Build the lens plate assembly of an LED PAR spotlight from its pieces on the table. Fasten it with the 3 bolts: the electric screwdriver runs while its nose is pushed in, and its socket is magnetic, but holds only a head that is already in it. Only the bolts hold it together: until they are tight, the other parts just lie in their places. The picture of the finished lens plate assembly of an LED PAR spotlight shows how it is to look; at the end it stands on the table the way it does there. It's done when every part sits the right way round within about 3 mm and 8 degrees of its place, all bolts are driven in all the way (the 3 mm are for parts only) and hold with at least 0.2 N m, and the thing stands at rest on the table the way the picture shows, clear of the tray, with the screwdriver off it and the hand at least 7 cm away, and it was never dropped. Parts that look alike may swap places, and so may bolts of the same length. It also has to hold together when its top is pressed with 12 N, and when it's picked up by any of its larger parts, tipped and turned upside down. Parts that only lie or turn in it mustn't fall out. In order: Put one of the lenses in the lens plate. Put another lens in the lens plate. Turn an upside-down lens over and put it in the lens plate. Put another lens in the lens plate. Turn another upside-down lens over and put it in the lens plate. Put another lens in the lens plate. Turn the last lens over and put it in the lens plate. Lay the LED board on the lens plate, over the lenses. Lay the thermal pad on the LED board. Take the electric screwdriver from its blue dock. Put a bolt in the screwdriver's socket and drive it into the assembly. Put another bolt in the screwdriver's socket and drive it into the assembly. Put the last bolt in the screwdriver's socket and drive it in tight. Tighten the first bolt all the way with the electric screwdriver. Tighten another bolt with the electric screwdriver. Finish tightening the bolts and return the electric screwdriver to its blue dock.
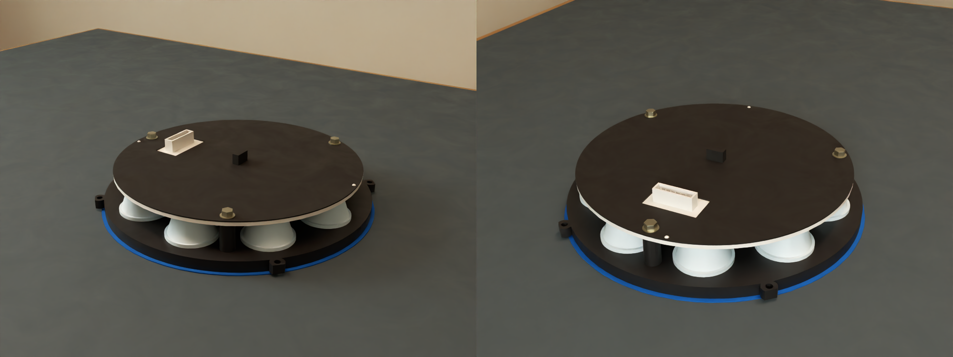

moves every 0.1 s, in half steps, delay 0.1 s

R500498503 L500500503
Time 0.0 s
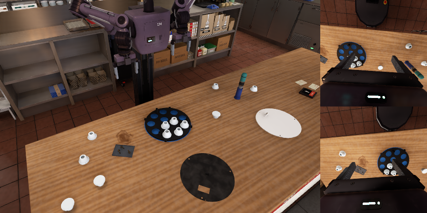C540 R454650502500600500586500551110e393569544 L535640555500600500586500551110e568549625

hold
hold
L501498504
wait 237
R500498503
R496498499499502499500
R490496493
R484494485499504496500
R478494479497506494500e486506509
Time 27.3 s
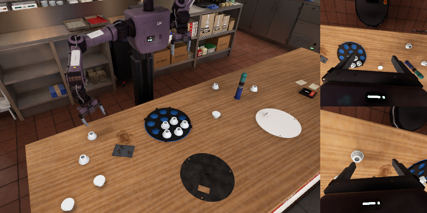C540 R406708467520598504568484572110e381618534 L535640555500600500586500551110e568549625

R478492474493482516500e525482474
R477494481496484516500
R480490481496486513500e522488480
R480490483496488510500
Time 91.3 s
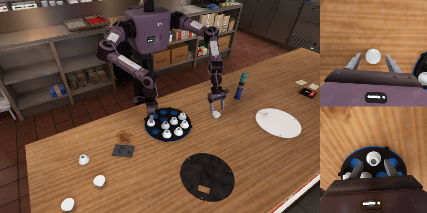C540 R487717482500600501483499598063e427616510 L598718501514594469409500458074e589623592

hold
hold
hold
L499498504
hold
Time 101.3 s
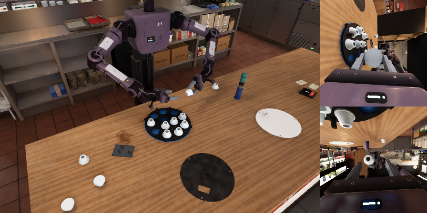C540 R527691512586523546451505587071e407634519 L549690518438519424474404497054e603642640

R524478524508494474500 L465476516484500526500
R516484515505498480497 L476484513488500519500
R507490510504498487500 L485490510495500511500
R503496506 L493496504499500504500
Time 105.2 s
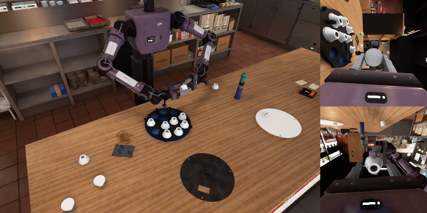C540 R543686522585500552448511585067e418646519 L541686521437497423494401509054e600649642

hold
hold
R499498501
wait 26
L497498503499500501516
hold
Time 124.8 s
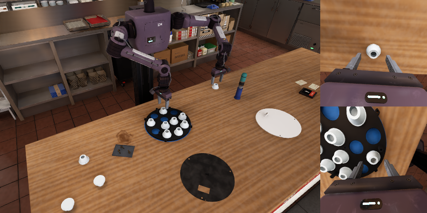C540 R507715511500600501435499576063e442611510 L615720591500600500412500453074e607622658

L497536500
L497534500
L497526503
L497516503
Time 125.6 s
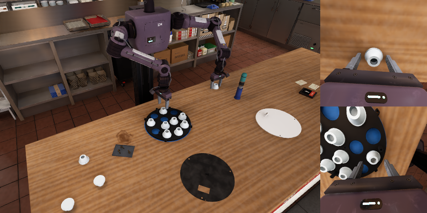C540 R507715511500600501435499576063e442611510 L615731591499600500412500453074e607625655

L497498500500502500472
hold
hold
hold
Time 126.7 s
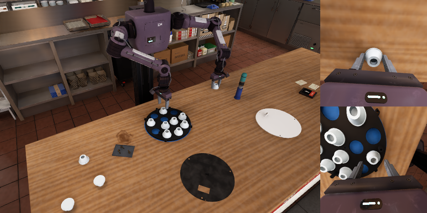C540 R508715511500600501435499576063e442611510 L615731591499600500411499454054e607625655

hold
L497498500
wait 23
R497494500 L497494500
R497480500 L499478501
R499464501 L496460496
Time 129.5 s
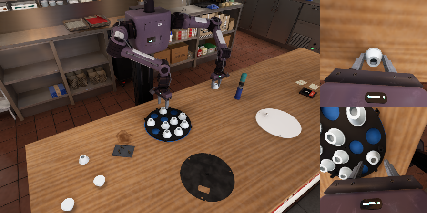C540 R507715511500600501435499576063e442611510 L615731591499600500411499454054e607625655

R497446503 L486440483499500499500
R497438500 L475432465499502499500
R497450500 L461448440497506497500
R499468501 L449470420496508499500e507500435
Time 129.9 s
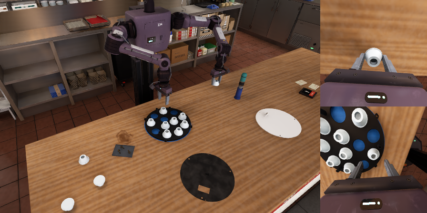C540 R508704511500600501435499576063e439606510 L613719587500600499411500455054e607622656

L447478413496508499500
R497496500 L449480412496508499500
L445480413496508499500
L445476413494508497500
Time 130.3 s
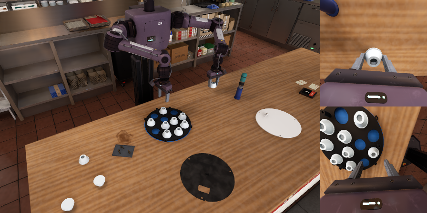C540 R508700511500600502435499576063e439603510 L602714568501600496408499460054e608623641

L446478415494508497500e490494415
L447478413494510497500e486482411
L447478413494510497500
R499498501 L448480416494508500500
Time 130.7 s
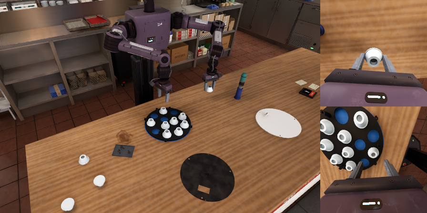C540 R507700511500600501435499576063e438604510 L590710549502600492406499467054e606622623

L450482422494506500500e469490423
L458484431496506499500e469476428
Re507500501 L469488451496506499500
L480492472
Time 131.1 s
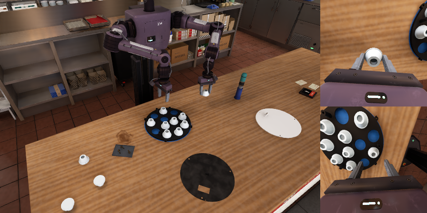C540 R508700510500600501435499576063e439603510 L580706531502599489404499472054e600619607

L491492489
hold
L500500503
hold
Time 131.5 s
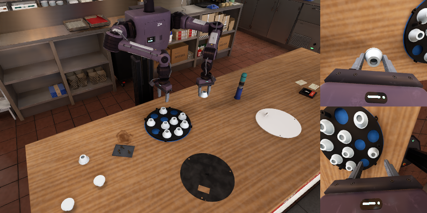C540 R507700511500600501435499576063e439603510 L578705527502599488404499473054e598618604

hold
L499498501 B500497501
B499489505
B498479509
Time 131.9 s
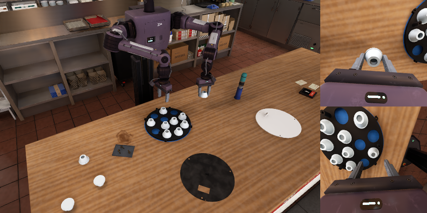C540 R507700510500600501435499576063e438603510 L577705527502599488404499473054e598618603

B497469513
L493496499500500497500 B497461516
B496453519
L497498500 B496447522
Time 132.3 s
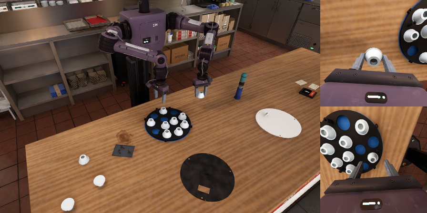C540 R500700506500600501432499574063e431603503 L570705525503599488405499469054e587618602

B496442524
B496440525
B496437526
B496437526
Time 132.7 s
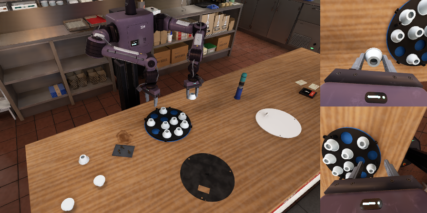C540 R487700497500600501427499569063e418603489 L555705521504599488407499463054e566618599

B495438526
B495441525
B496446523
B497452520
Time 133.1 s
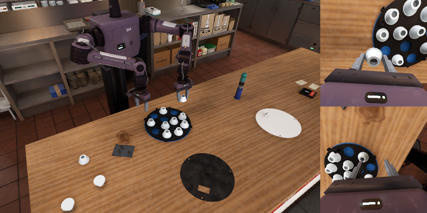C540 R473700485500600502422499562063e405603472 L538705514505599489411499455054e544618594

B497459517
B497467514
B498476511
B499485507
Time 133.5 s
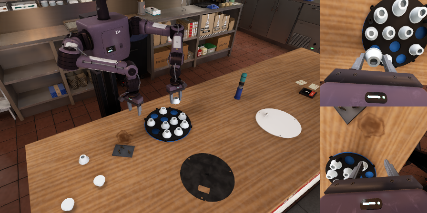C540 R464700476500600502419499558063e397603460 L528705509506599489413500450054e529618589

hold
hold
hold
hold
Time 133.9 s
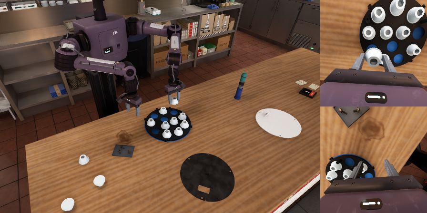C540 R462700475500600502418499557063e396603457 L526705509506599489414499449054e526618588

hold
hold
hold
hold
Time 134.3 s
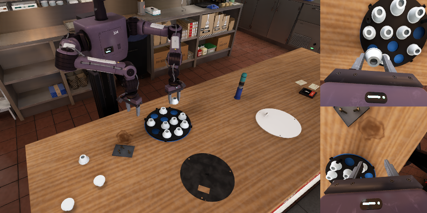C540 R462700475500600501418499557063e396603457 L526705509506599489414499449054e526618588

hold
hold
hold
hold
L499502501
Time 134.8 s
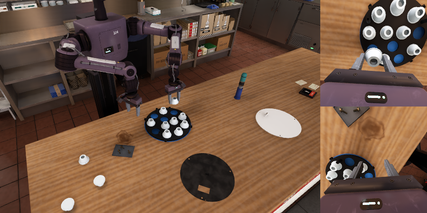C540 R462700475500600501418499557063e396603457 L526705509506599489414499449054e526618588

L500514503
L500530503
L500546503
L500556503
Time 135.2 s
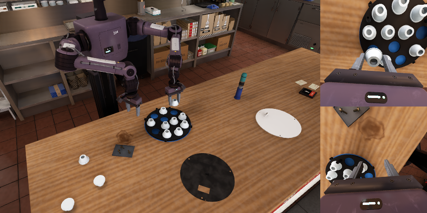C540 R462700475500600501418499557063e396603457 L526710509506599489414499449054e526620587

L501558504
L499552504
L497538503
L499524501
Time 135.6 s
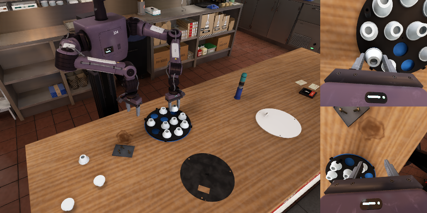C540 R462700475500600501418499557063e396603457 L526723509506599489414499449054e525626586

L499510501
L499502501
hold
hold
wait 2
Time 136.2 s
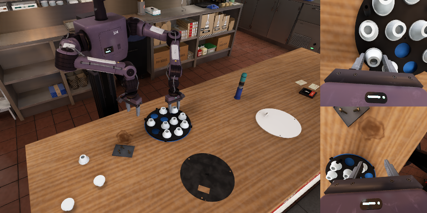C540 R462700475500600501418499557063e396603457 L527725509506599489414499449054e524627586

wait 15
L499500501
L499504501
L497510503
L497510503
L497506503
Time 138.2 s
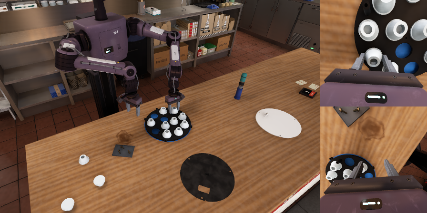C540 R462700475500600501418499557063e396603457 L527727509506599489414499449054e524628585

L497502506
L496500507503500500500
L497502506509500505500
L496502504514500508500
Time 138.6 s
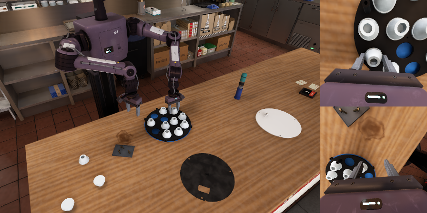C540 R462700475500600501418499557063e396603457 L526728510505599490414500449054e524629585

L497504503516500510500
L497502503513500507500
L499500504507500504500
hold
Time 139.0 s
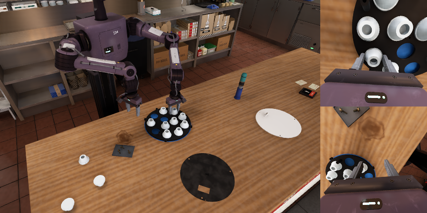C540 R462700475500600501418499557063e396603457 L526728510500600500414500449054e521629578

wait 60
L499500504500500500515
L499500504500500500509
hold
hold
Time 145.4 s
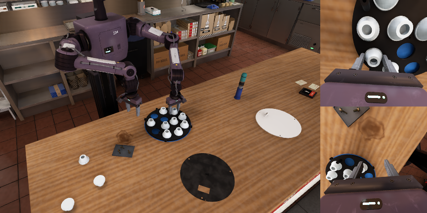C540 R462700475500600502418499557063e396603457 L526728510499600500414499449054e521629577

L499500504
hold
R497500494 L499494504
R493502482497498500500 L499482504
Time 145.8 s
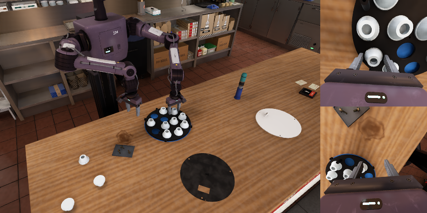C540 R462700475500600501418499557063e396603457 L526728510499600501414499449062e521629577

R485506464496494501504 L499464499
R476510441494492503500 L499450499
R469514423492490503500 L497448500e504464496
R467514413490490502500 L499458501
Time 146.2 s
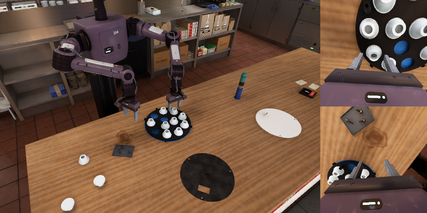C540 R459702464498600498415499553063e393603457 L526720510499600500414499449063e522626579

R466516409490490504500 L499472501
R464516407490488504500e490500499 Le497490492
R466516409490488504500
R467514410489488503500
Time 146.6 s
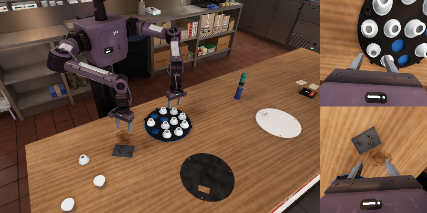C540 R451706444496599491411500545067e388603456 L526716510499600500414499449063e523620579

R466514412489488503500 L499498504
R466514409490488502505e493520496
R466514409489488503503
R467516410489488503500e500526497
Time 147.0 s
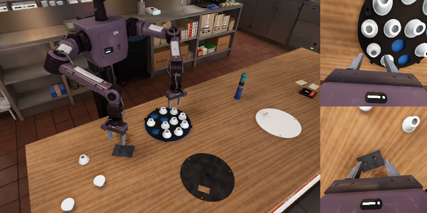C540 R444710423494598483407501537067e385605455 L526715510499600500414499449063e523620579

R467514410490490504504
R464516410490490504500
R469514411490488502503e510532498
R469514411490488502500
